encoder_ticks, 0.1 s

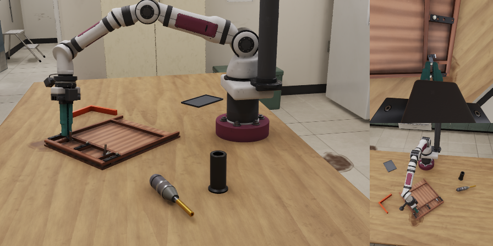R joints 8 65 55 -4 69 -164, 551 -20 797, 6 21 -97, 76 62 18, 5. Camera 360 1285 1254, -13 -94 -33, -99 14 -2
2136,2790,2674,2004,2836,177,5

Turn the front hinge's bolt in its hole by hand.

2137,2793,2680,2012,2829,274,7
